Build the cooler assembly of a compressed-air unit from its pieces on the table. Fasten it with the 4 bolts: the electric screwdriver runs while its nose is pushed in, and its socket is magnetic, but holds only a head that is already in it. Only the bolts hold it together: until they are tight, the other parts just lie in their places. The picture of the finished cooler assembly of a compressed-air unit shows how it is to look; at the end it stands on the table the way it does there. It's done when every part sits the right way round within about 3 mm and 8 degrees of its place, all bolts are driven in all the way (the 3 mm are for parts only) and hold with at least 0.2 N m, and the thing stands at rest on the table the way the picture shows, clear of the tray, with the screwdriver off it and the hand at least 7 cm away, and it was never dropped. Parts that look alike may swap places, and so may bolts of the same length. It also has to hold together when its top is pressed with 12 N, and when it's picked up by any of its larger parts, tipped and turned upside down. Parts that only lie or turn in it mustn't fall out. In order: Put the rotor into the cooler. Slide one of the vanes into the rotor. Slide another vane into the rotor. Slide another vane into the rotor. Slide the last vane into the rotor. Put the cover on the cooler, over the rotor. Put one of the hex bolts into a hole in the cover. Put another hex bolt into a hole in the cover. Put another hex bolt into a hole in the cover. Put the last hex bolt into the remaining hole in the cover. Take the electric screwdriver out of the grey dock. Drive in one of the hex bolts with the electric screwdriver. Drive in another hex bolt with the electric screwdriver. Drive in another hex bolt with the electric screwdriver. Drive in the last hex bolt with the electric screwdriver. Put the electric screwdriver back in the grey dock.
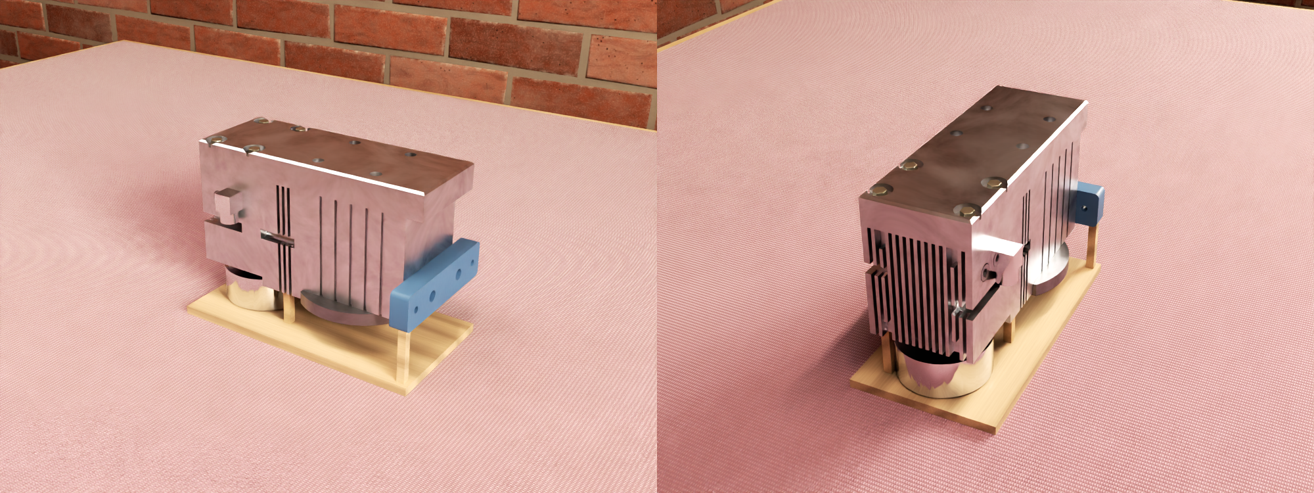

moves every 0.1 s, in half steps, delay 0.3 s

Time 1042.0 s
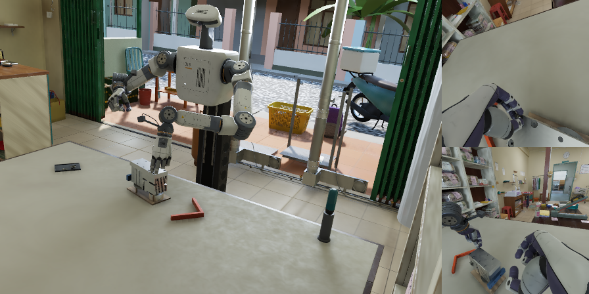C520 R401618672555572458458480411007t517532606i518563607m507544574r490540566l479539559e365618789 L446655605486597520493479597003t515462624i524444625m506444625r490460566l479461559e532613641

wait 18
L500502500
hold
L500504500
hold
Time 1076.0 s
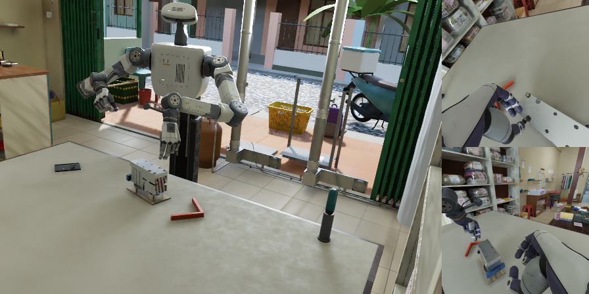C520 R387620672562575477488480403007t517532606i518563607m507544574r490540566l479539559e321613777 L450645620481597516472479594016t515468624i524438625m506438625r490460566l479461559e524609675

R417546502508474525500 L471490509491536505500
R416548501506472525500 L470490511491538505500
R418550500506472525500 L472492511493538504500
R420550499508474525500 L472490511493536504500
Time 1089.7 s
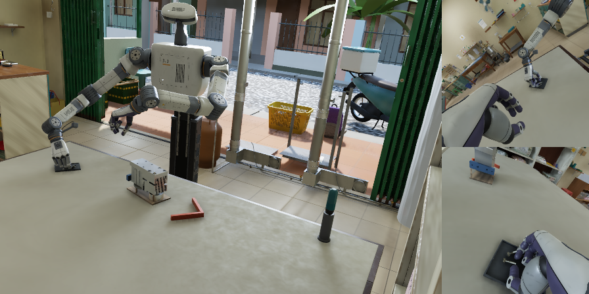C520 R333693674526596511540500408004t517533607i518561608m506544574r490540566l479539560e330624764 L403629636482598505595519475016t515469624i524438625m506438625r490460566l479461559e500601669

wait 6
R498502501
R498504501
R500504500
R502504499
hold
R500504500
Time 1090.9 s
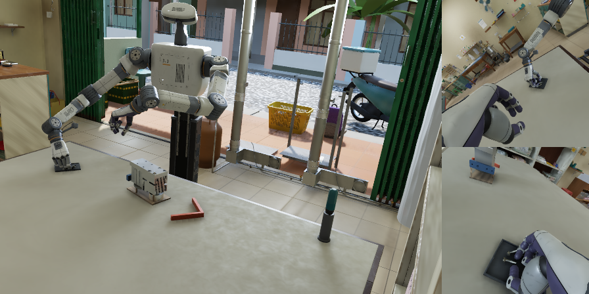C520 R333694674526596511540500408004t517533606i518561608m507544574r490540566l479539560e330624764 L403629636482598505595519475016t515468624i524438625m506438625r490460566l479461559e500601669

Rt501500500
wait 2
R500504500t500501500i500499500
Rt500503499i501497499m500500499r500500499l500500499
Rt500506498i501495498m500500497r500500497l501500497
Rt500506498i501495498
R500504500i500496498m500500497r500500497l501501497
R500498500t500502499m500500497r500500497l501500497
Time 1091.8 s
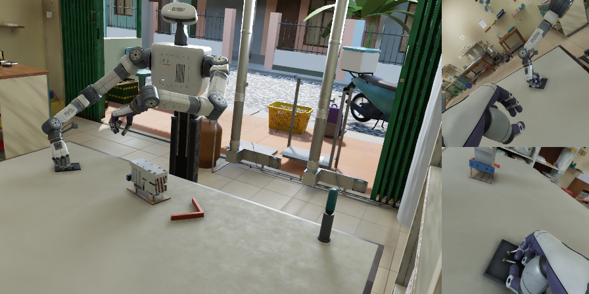C520 R333694674525596511540500408000t518536605i519558607m507544573r490540565l479539558e330624764 L403629636482598505595519475016t515468624i524438625m506438625r490460566l479461559e500601669

R500504500t500502500i500498500m500500497l500500498
Rm500500497r500500497l500500498
Rm500500497l500500498
R500506500t500501501i500499501m500500497r500501497l500501498
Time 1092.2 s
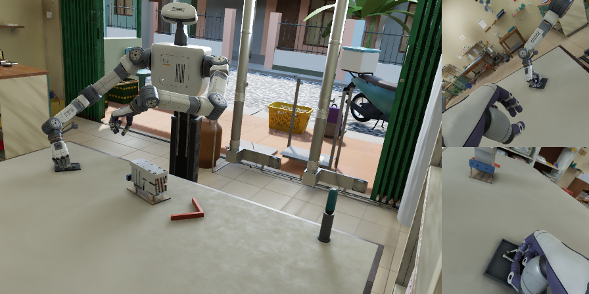C520 R333694674526596511540500408000t518540604i519555605m507544569r490540561l479539555e330624764 L403629636482598505595519475016t515468624i524438625m506438625r490460566l479461559e500601669

Rt500503499i500497499m500500497
R501504502m500501498r500501498l500501499
Rt500504499i501496499m500501498r500501499l500501499
Rr500501499l500501499
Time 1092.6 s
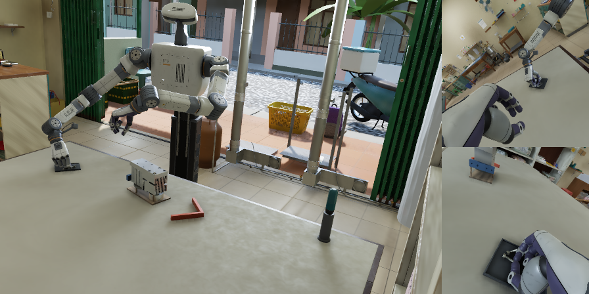C520 R333694674526596511540500408000t518540604i519554606m507544565r490541558l479540553e330624764 L403629636482598505595519475016t515468624i524438625m506438625r490460566l479461559e500601669

Rl500501499
Rt500505498r499501499
hold
Ri500496498r500501499
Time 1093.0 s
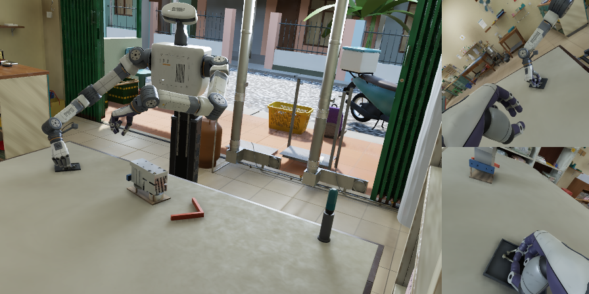C520 R333694674526596511540500408000t518540605i519554607m507545563r490542557l478542551e330624764 L403629636482598505595519475016t515468624i524438625m506438625r490460566l479461559e500601669

hold
Re537540499
R500506500
hold
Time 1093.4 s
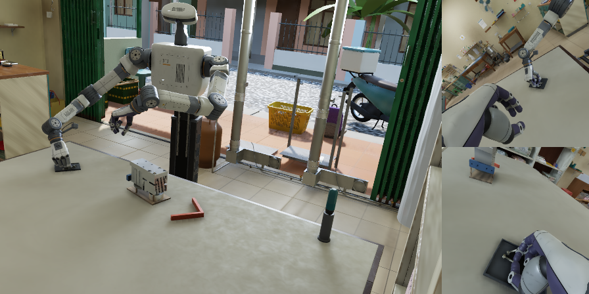C520 R333694674526596511540500408000t518540605i519554607m507545563r490543556l478542551e330624764 L403629636482598505595519475016t515468624i524438625m506438625r490460566l479461559e500601669

R501506502501500502500
hold
hold
hold
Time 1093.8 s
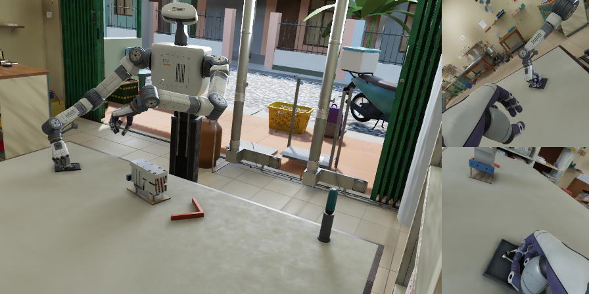C520 R333694674525596511540500408000t518540605i519554607m507545563r490543556l478542551e335629764 L403629636482598505595519475016t515468624i524438625m506438625r490460566l479461559e500601669

hold
Rt501504498
hold
hold
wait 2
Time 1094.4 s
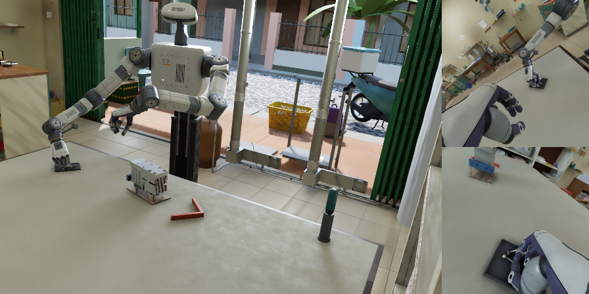C520 R333694674525596511540500408000t518540605i519554607m507545563r490543556l478542551e335629764 L403629636482598505595519475016t515468624i524438625m506438625r490460566l479461559e500601669

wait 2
R501504502t501503498
R501500502t501503499i501497499
R501492502501500498500t500502499 L498502501
R502478499501502496500i500498499 L498504501
R505464496501504489500m500500501r500500501 L498506501
R509454495501506483500l501499501 L498508501
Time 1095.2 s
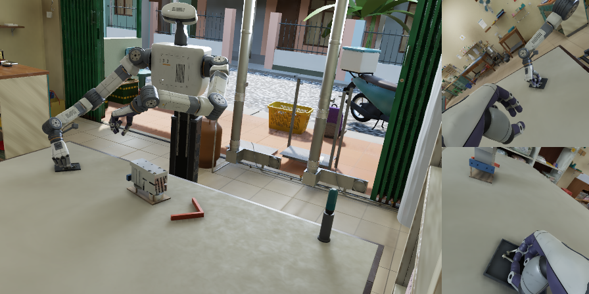C520 R333694674525596511540500408000t518540605i519554607m507545563r490543556l478542551e334629765 L403629636482598505595519475016t515468624i524438625m506438625r490460566l479461559e500602669

R512448492501508477500m500500502 L498510501
R515442489503512470500r500500501 L498512499
R517440488504514465500l500500501 L498512499
R517442488503514463500 L498512501
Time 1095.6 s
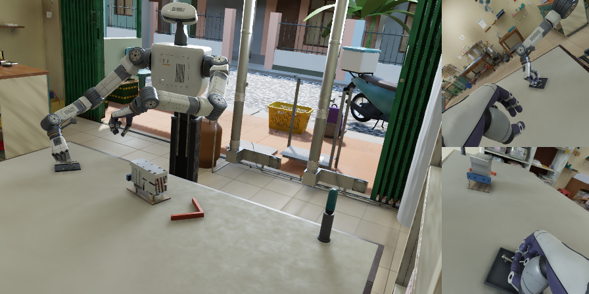C520 R335686674534593511537497407000t518540605i519554607m507545564r490543557l478541551e333628765 L402631636482598505595519475016t515468624i524438625m506438625r490460566l479461559e500602669

R517444488501514464500m500500501r500499501 L497512503
R519444486501514464500 L499512502
R526450484503514463500 L498510501
R537458476503514463500 L499510498
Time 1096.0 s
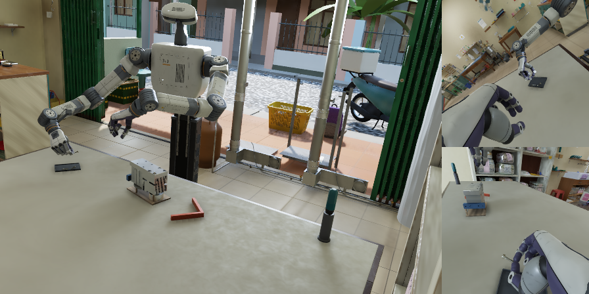C520 R340672671559580507525491404000t518540605i519554607m507545565r490542558l478541553e333628765 L402633637482598505595519475016t515468624i524438625m506438625r490460566l479461559e499603669

R553468469503514463500 L498512499
R567476465503514463500 L498512499
R576486462504514465500 L498510501
R579490459502514466500l500500501e541530490 L498510501
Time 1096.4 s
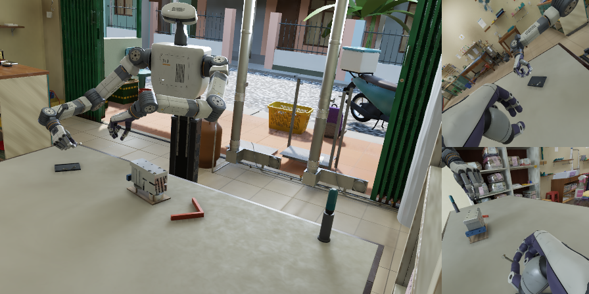C520 R348662666578563502512488401000t518540605i519554607m507545566r490542558l478541553e336631763 L401636636482598505595519475016t515468624i524438625m506438625r490460566l479461559e499604670

R581490456501514464500 L499512502
R581490456503514463500 L498510501
R583492456503514463500 L500508500
R583490456503516463500 L500504500
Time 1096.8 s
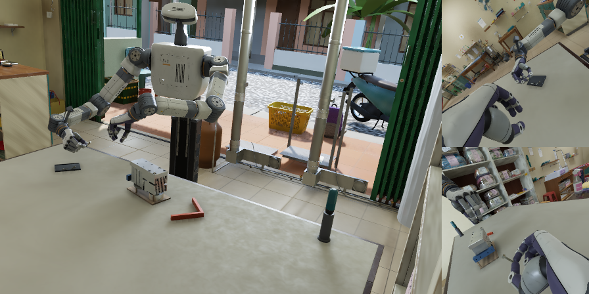C520 R364658657591541495499489401000t518540605i519554607m507545566r490542558l478541553e345637761 L401638637482598505595519475016t515469624i524438625m506438625r490460566l479461559e498605670

R583492456503516463500 L500504500
R584492453502514466500
R578494455503514468500 L500500500
R571494459503512470500t501502499
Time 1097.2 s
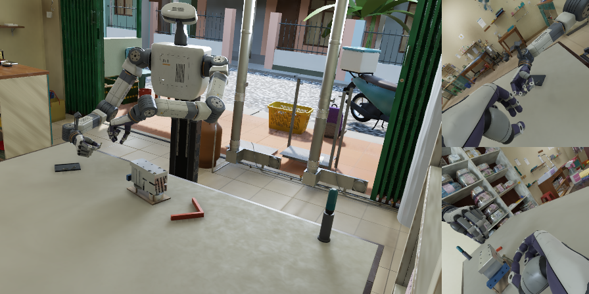C520 R380656649597519487488493401000t518540605i519554607m507545566r490542559l478541553e354642758 L401639637482598505595519475016t515468624i524438625m506438625r490460566l479461559e498606671

R557496468503510476500
R541496477501508483500
R524498489499506490500e518504497
R511500495
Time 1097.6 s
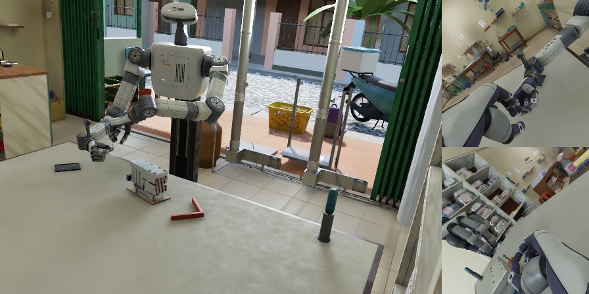C520 R397653639597496478478499403000t518540605i519554607m507545566r490542559l478541553e371648753 L401639637482598505595519475016t515468624i524438625m506438625r490460566l479461559e498606671

R502500499
hold
hold
hold
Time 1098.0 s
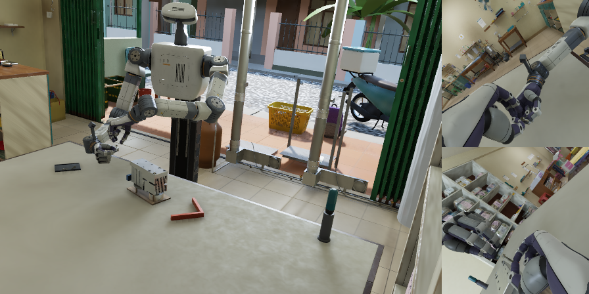C520 R400653637596491475475500403000t518540605i519554607m507545566r490542559l478541553e373648752 L401639637482598505595519475016t515468624i524438625m506438625r490460566l479461559e498606671

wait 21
Rt500502499
hold
hold
hold
hold
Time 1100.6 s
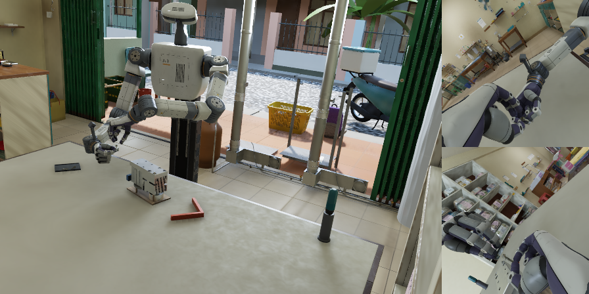C520 R400653637597491475475500403000t518540605i519554607m507545566r490542559l478541553e373648753 L401639637482598505595519475016t515468624i524438625m506438625r490460566l479461559e498606671

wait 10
L498504499501500498500
L496510499505500494500
L493518498508500493500
L493524496510498493500
L493524498506498494500
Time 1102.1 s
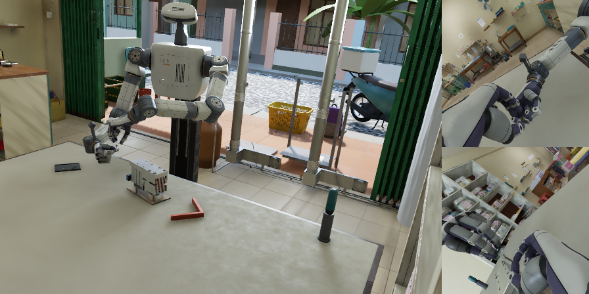C520 R400653637597491475475500403000t518540605i519554607m507545566r490542559l478541553e373648753 L401640637484598506595517475016t515468624i524438625m506438625r490460566l479461559e496605671

L496522501
L499518502
L499512502
L498506501500500500500
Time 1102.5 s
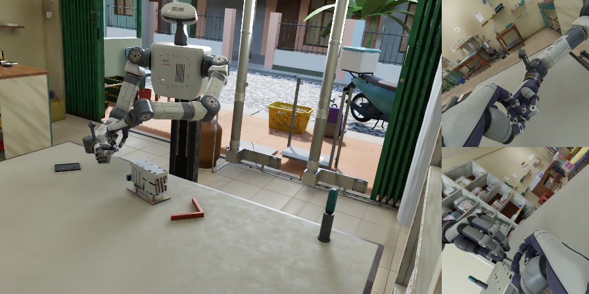C520 R400653637597491475475500403000t518540605i519554607m507545566r490542559l478541553e373648753 L399645636488599511596515477016t515468624i524438625m506438625r490460566l479461559e492605671

Ri500498500
hold
Lt500495500i500505500m500504500
Rt500503499 Lm500505500
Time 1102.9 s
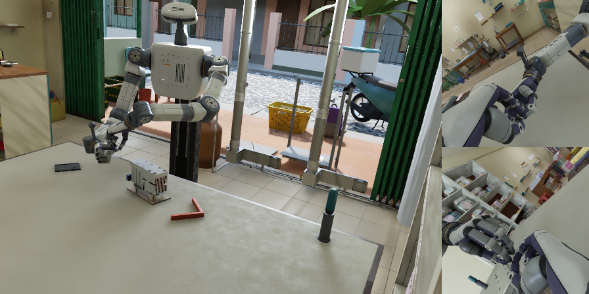C520 R400653637597491475475500403000t518540605i519554607m507545566r490542559l478541553e373648753 L399646637488599511596515477016t515468624i524438625m506438625r490460566l479461559e492606672

Lt500495500i500505500m500505500
Lt500499500i500501500m500501500
Lt500499500i500501500r500500499
Lt500499500i500501500m499500500l500500499
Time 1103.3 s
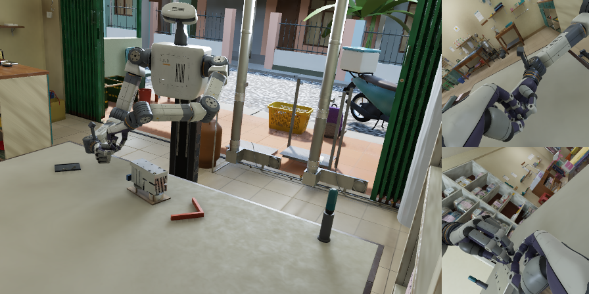C520 R400653637597491475475500403000t518540605i519554608m507545566r490542559l478541553e373648753 L399646637488599511596515477007t515464624i524442625m506442625r490460566l479461559e492606672

Lm500501500r500500498
hold
Lt500499500i500501500
Rl501500500 Lm500501500r500500502l500500501
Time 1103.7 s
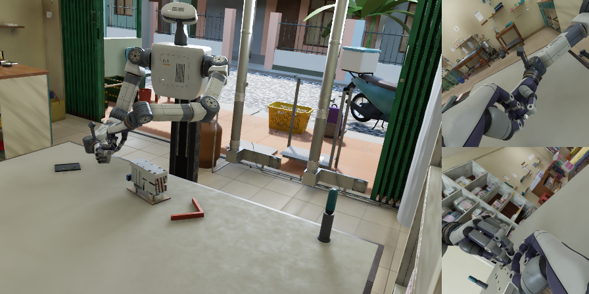C520 R400653637597491475475500403000t518541605i519553607m507545566r490542559l478541553e373648753 L399646637488599511596515477005t515463624i524444626m506443625r490460565l479461559e492606672

Lr500500502
Lm500501500
hold
hold
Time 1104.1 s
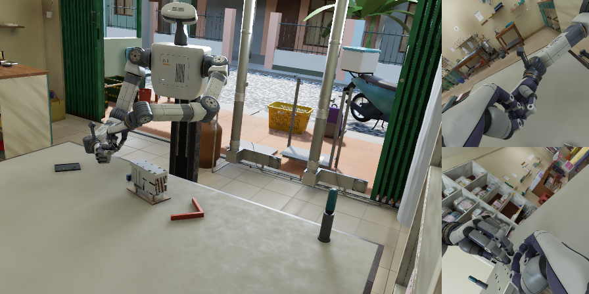C520 R400653637597491475475500403000t518541605i519553607m507545566r490542559l478541553e373648753 L399646637488599511596515477003t515462624i524445626m506444625r490460565l479461559e492606671

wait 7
Rt500499500i500500499m500500502r500500502l501499501
Rt499494502i499505500m499501504l500500502
Rt500491501i499509500m499499507r500499506l500499505
Rt500491502i499508501m500500504l500499504
Rt500495500m500500502r500499505l500498503
Rm500500502l500500501
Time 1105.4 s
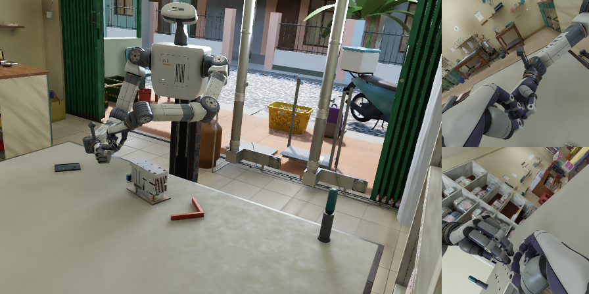C520 R400653637597491475475500403000t518540606i519555607m507545567r490541560l479540554e373648753 L399646637488599511596515477002t515462624i524445626m506444625r490460566l479461559e492606671

R498500501l500500501
R492500502
R479502506m500500501
R466504511
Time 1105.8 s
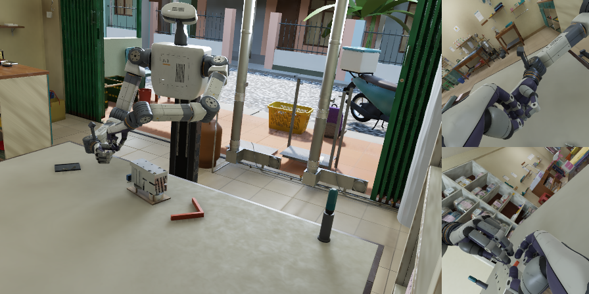C520 R400653637597491475475500403007t518531607i518563608m506544573r490540566l479539559e373648753 L399646637488599511596515477002t515462624i524445626m506444625r490460566l479461559e492606671

R455506512
R451506511
R461502508
R477502507
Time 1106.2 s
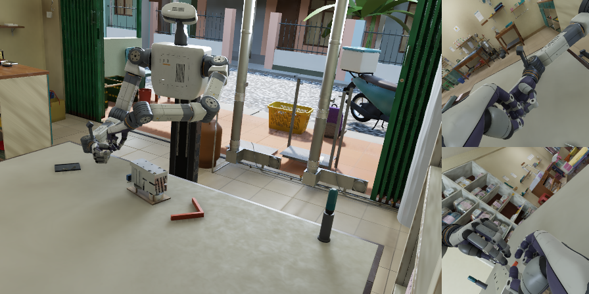C520 R395653639597491475475500403007t518531606i518563608m506544574r490540566l479539559e371648753 L399646637488599511596515477002t515462624i524445626m506444625r490460566l479461559e492606671

R490500503
hold
hold
hold
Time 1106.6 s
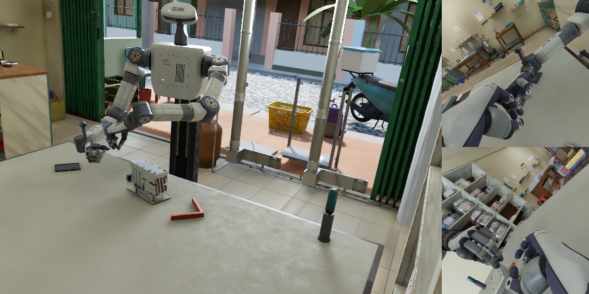C520 R388654640597491475475500403007t518531606i518563608m506544574r490540566l479539559e368647754 L399646637488599511596515477002t515462624i524445626m506444625r490460566l479461559e492606671

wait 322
Rt500496500i500504500 Lt500505500i500495500m500495500
R501498502501500504500 L510498499498504501500t500507500i500493500m500493500
R503496503502500508500 L522494497497508503500
R506494505505500515500 L542490495494514506500
R510494505505500524500 L561486494488520508500
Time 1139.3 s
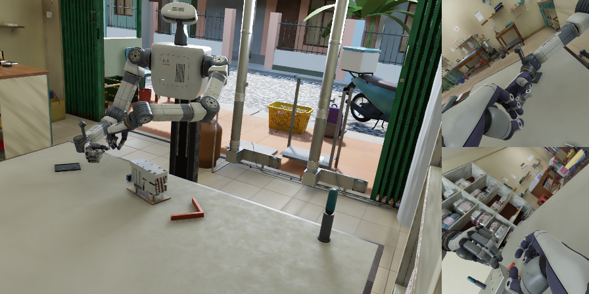C520 R388654640597492475475500403011t517528606i518566608m506544574r490540566l479539559e368647754 L400646637488599510596515476010t515466624i524441625m506440625r490460566l479461559e493606671

R512492507507500531500 L577482493485526511500
R515490508509500535500 L587478492485530513500
R515488508509500537500 L595478488485532513500
R517488507509500537500 L594480486483534512500
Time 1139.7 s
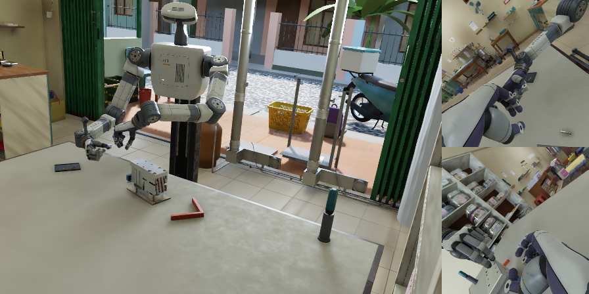C520 R390653641597508475475500403013t518528606i518567608m506544574r490540566l479539559e363646758 L411644635483598505591517462016t515469624i524438626m506437625r490460566l479461559e502607671

R519492507511500536500e441468506 L593482488483534512500e562490504
R519498507511500536500 L593482490483532512500
R521504506509500537500 L585482491485530511500
R522506504509500537500 L573486492488526510500
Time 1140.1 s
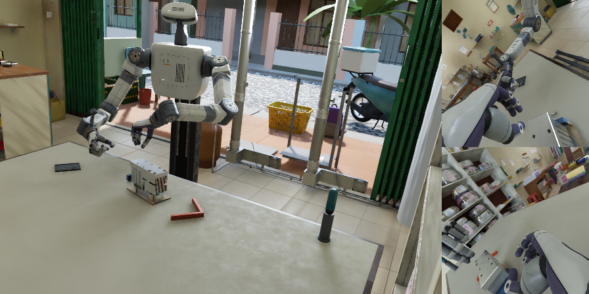C520 R392652643592531476475500403013t518528606i518567608m506544574r490540566l479539559e355643760 L428640633475597498580519443016t515469624i524438626m506437625r490460566l479461559e512608672

R522508504510500539500 L554488492492518507500
R524510503510500539500 L536492495495512504500
R526512503509500537500 L516494497
R525510501509500537500 L506498498
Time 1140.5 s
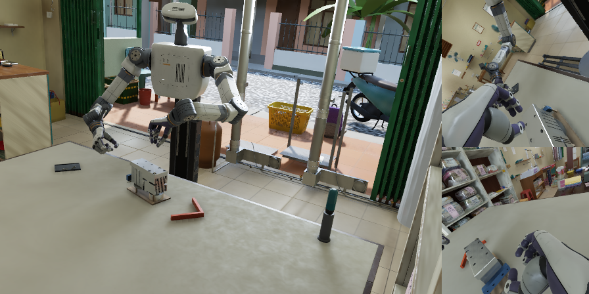C520 R397654644578559480475500403013t518528606i518567608m506544574r490540566l479539559e346637758 L445636631466594493564518425016t515469624i524438626m506437625r490460566l479461559e525606674

R524510503510500539500 L500500500500500500500
R526510503510500539500
R526512503511500536500
R526512503511500536500
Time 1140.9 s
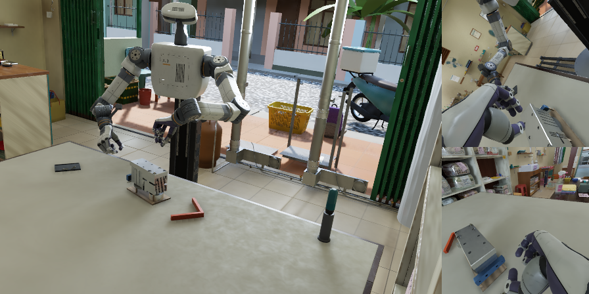C520 R400657645562577484475500403013t518528606i518567608m506544574r490540566l479539559e348638754 L447635630465594493562517423016t515469624i524438626m506437625r490460566l479461559e526605674

R524518503508500533500
R523524501507500529500
R517538501506500521500
R513548500504500513500
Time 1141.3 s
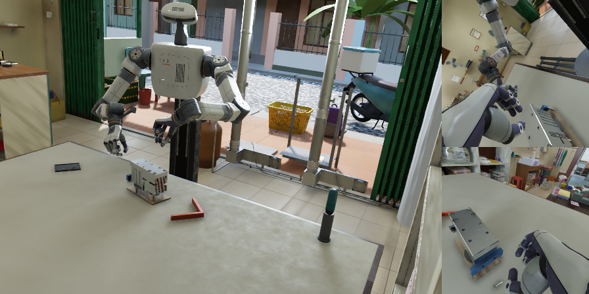C520 R405661646538592490474500403013t518528606i518567608m506544574r490540566l479539559e354638745 L447635630465593493562517423016t515469624i524438626m506437625r490460566l479461559e526605674

R511562503502500508500
R510566505 L500500500
R508562506e509510514
R507554504
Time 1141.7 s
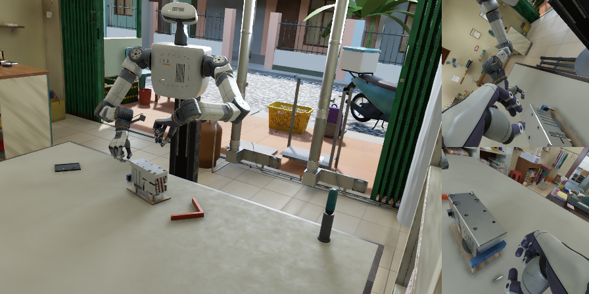C520 R408671646527596493474500403013t518528606i518567608m506544574r490540566l479539559e359639744 L447635630465594493562517423016t515469624i524438626m506437625r490460566l479461559e526605674

R504540501
R504526501
R502512499
R502504499
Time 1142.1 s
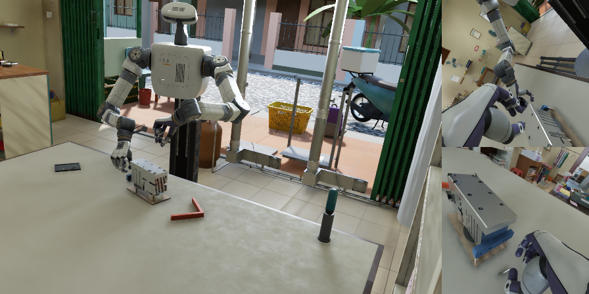C520 R409682647527596493474500403013t518528606i518567608m506544574r490540566l479539559e361641746 L447635630465594493562517423016t515469624i524438626m506437625r490460566l479461559e526605674

hold
hold
hold
hold
hold
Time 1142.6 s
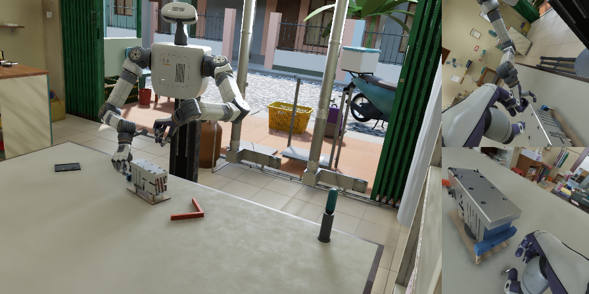C520 R410683647527596493474500403013t518528606i518567608m506544574r490540566l479539559e361642746 L447635630465593493562517423016t515469624i524438626m506437625r490460566l479461559e526605674

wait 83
R500502500
R500506500
R500512500
R498522501
R498530499
R498532499
R500528500500498500500
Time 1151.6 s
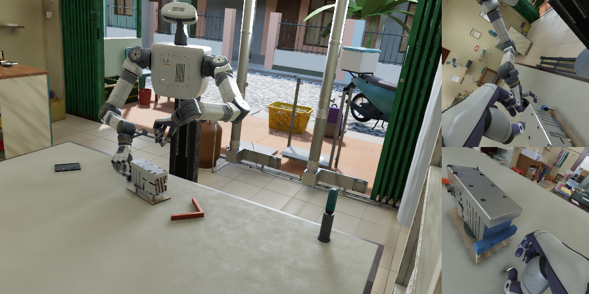C520 R410686647527596493474500403013t518528606i518567608m506544574r490540566l479539559e362642747 L447635630465593493562517423016t515469624i524438626m506437625r490460566l479461559e526605674

R501524502
R500520500
R500516500
R500510500
